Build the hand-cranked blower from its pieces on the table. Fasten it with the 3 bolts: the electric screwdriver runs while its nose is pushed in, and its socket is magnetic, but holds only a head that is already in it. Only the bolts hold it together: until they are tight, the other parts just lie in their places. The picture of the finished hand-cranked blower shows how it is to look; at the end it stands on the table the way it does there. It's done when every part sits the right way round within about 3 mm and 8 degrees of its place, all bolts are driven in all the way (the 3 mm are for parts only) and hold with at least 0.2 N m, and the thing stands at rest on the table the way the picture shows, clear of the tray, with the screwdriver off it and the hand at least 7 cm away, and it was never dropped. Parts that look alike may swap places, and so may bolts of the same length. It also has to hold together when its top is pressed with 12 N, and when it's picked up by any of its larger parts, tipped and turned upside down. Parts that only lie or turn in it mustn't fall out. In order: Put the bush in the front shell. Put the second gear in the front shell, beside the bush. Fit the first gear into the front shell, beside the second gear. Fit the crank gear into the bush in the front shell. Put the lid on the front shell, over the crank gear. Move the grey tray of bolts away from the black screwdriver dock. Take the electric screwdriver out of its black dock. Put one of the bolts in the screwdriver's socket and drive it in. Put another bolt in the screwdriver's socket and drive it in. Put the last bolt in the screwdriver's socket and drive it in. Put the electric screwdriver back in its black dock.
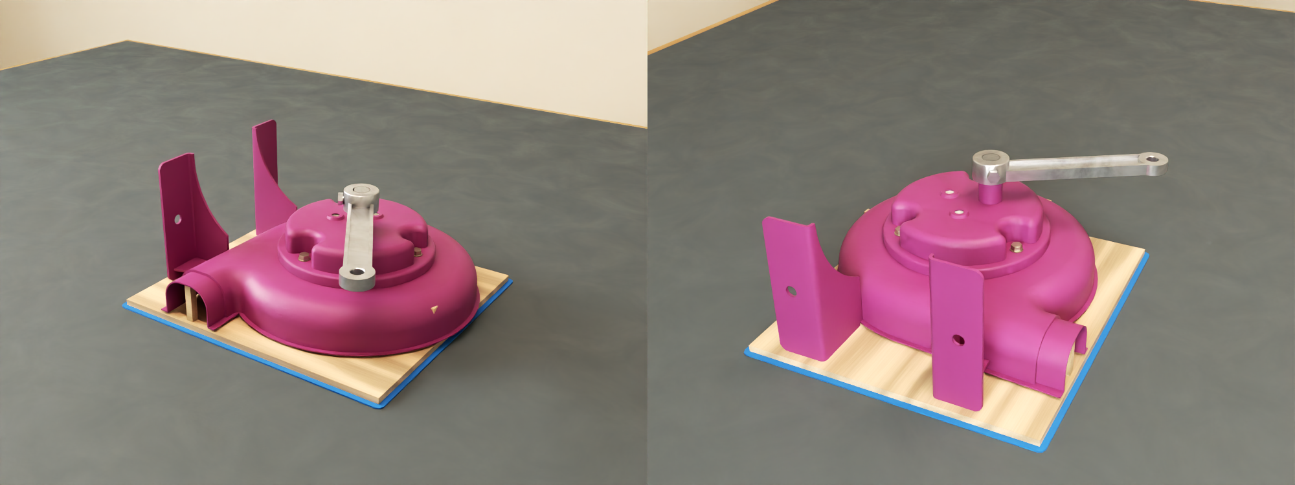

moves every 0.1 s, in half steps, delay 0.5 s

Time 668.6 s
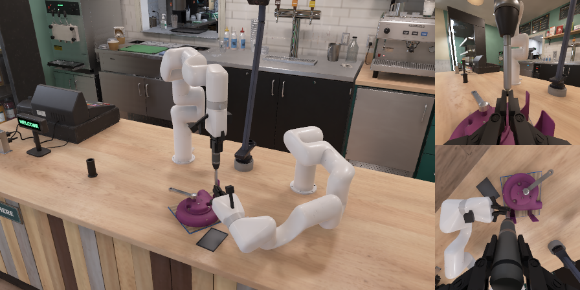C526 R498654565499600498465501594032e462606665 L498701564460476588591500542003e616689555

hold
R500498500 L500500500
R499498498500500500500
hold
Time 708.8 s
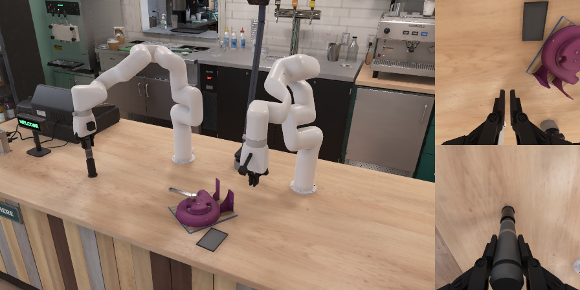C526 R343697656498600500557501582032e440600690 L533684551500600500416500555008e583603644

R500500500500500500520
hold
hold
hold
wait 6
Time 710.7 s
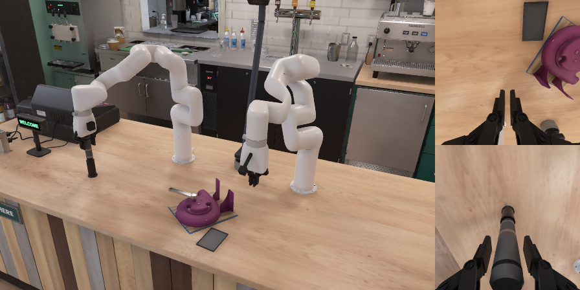C526 R343696656498600500557501582052e440600690 L533684551500600500416500555008e583603644

R503472501
hold
hold
R500500500
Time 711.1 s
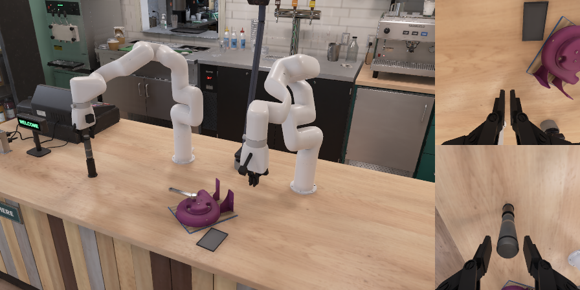C526 R343683656497600500557502582052e443599694 L533684551500600500416500555008e583603644

hold
hold
hold
hold
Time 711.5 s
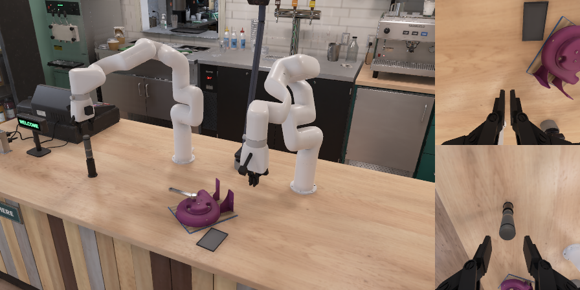C526 R343677656498600500556501583052e443599695 L533684551500600500416500555008e583603644

hold
hold
hold
hold
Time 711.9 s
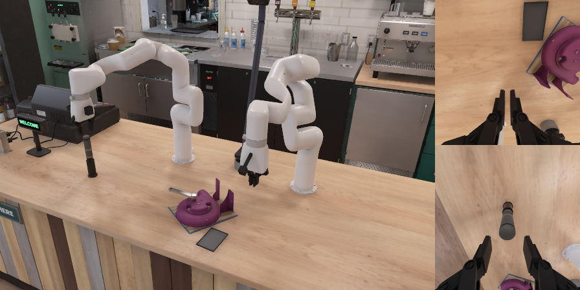C526 R343677656498600500557501583052e443599695 L533684551500600500416500555008e583603644

hold
hold
hold
hold
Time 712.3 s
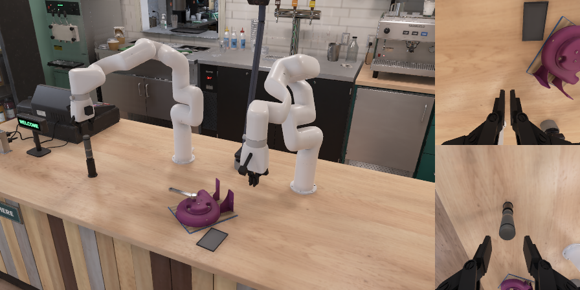C526 R343677656498600500557501582052e443599695 L533684551500600500416500555008e583603644

done
